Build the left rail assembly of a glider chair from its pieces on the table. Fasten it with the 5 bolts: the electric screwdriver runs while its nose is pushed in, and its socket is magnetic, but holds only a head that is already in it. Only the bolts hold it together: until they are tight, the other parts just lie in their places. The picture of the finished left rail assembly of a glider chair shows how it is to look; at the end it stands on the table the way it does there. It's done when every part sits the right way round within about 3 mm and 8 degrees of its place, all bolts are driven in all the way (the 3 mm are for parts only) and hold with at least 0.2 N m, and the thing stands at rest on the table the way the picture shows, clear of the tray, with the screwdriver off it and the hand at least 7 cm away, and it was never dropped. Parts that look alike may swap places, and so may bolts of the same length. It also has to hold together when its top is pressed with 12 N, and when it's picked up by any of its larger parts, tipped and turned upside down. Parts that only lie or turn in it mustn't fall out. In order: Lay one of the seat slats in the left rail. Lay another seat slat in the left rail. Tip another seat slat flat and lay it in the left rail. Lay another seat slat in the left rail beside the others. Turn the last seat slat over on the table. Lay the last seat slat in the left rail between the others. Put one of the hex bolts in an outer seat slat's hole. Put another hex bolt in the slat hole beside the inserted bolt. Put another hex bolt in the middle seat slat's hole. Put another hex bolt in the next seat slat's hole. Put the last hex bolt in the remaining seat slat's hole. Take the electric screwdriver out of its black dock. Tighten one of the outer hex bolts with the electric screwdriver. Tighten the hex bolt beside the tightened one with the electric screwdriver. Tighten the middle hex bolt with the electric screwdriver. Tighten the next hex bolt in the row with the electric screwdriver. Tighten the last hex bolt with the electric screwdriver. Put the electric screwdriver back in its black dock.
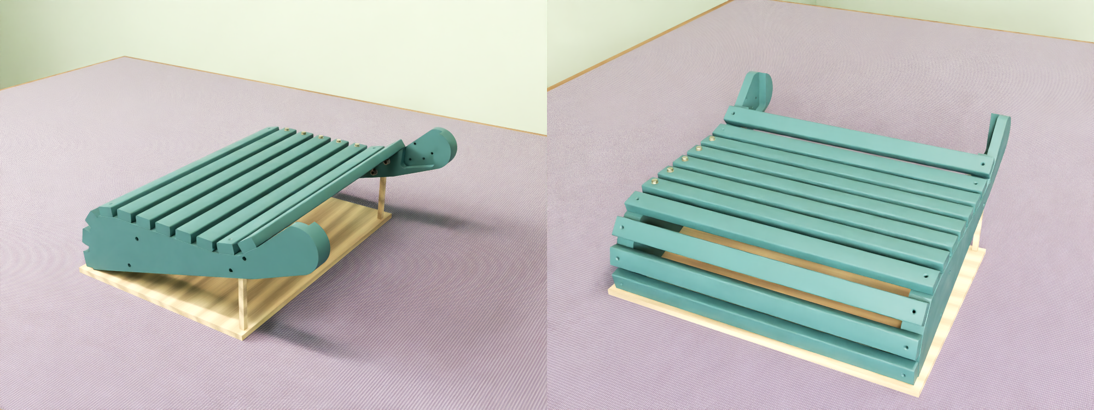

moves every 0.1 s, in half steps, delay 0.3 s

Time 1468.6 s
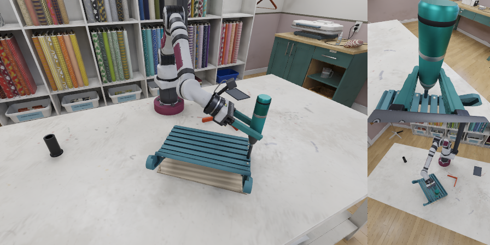C534 R558591368586547482477503403038

hold
hold
hold
hold
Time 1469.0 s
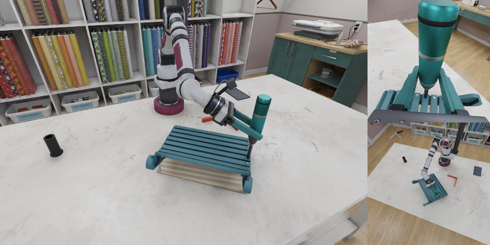C534 R558591368586547482477503403038

hold
hold
hold
hold
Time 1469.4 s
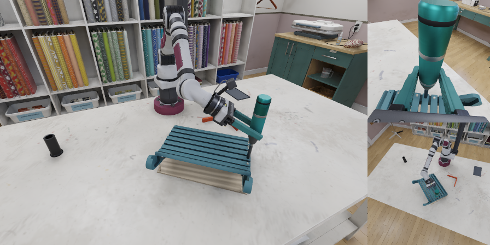C534 R558591368586547482477503403038

hold
hold
hold
hold
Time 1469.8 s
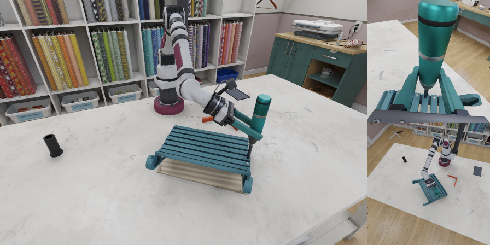C534 R558591368586547482477503403038

hold
hold
hold
hold
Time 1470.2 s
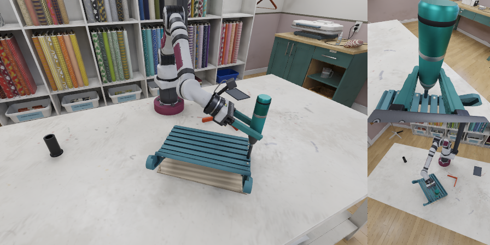C534 R558591368586547482477503403038

hold
hold
hold
hold
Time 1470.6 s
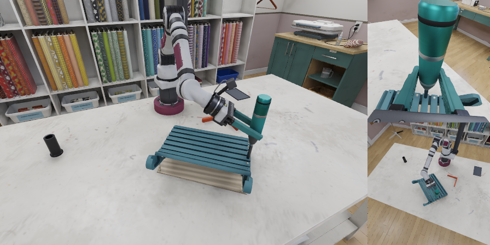C534 R558591368586547482477503403038

hold
hold
hold
hold
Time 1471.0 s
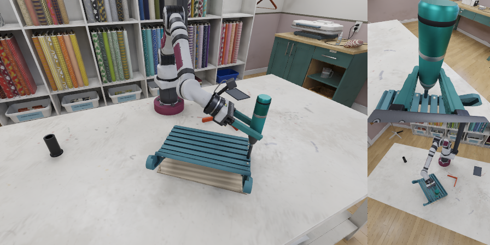C534 R558591368586547482477503403038

hold
hold
hold
R502502499
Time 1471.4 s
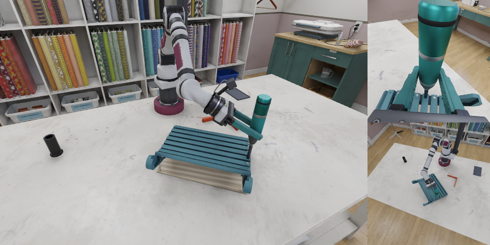C534 R558591368586547482477503403038

R502494499
R503484501
R502478504
R501472506
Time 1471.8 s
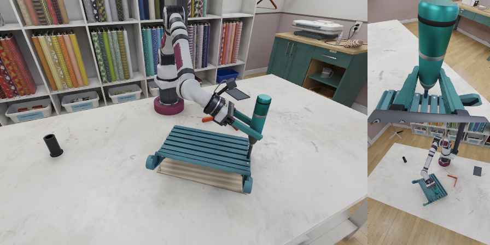C534 R558591368586547482477503403038

R503482514
R504492520
R503496514
hold
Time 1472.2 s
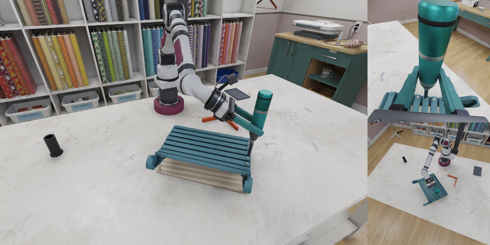C534 R559587369586547481477503403038

hold
hold
hold
hold
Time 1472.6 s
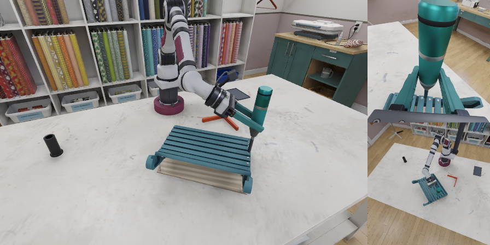C534 R560586372586547481477503403038

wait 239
R500498504
R501498511
R502500512
R501502511
R502504508
R502502504
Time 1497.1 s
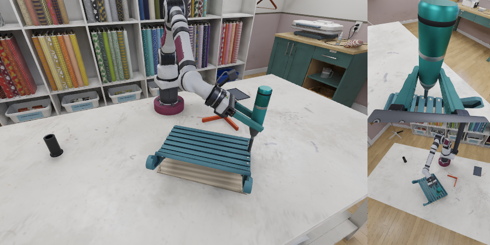C534 R560586372586547481477503403038

R500502500
hold
R500500500
R500500500
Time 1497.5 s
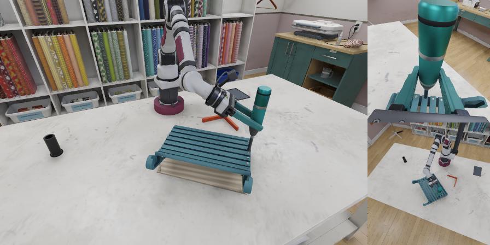C534 R560587374586547481477503403038

R498502501
hold
hold
hold
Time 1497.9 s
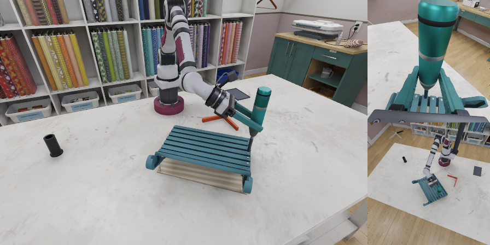C534 R560588374586547481477503403038

R499500498
hold
hold
R500498500
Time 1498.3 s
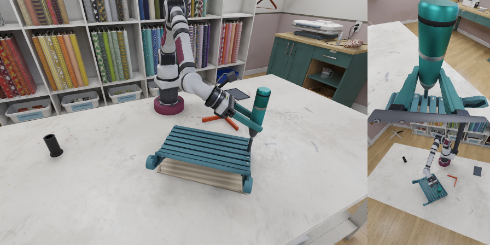C534 R560588374586547481477503403038

hold
hold
hold
hold
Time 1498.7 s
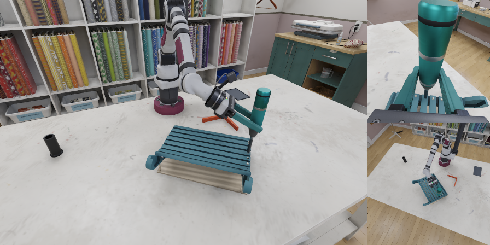C534 R560588374586547481477503403038

hold
hold
hold
hold
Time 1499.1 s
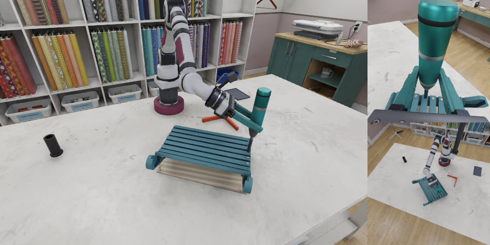C534 R560588374586547481477503403038

hold
hold
hold
hold
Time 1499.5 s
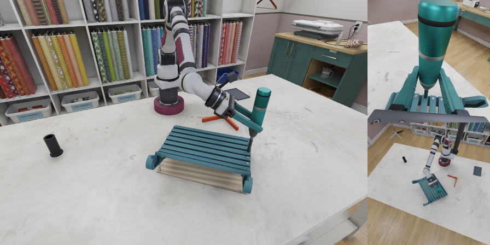C534 R560588374586547481477503403038

hold
hold
hold
hold
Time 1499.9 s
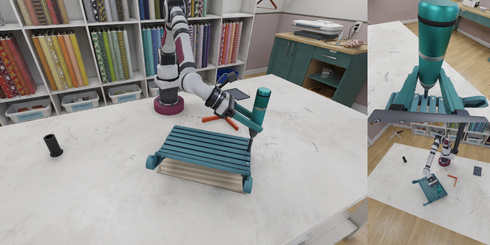C534 R560588374586547481477503403038

hold
hold
hold
hold
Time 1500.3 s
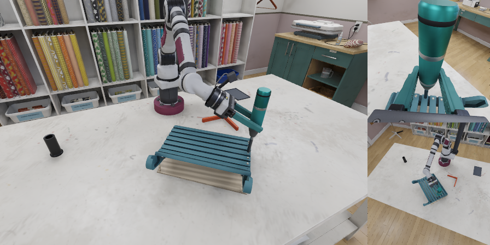C534 R560588374586547481477503403038

hold
hold
hold
hold
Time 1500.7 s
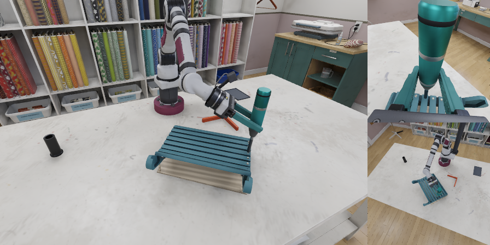C534 R560588374586547481477503403038

hold
hold
hold
hold
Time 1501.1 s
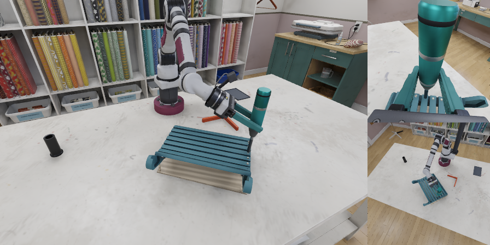C534 R560588374586547481477503403038

hold
hold
hold
hold
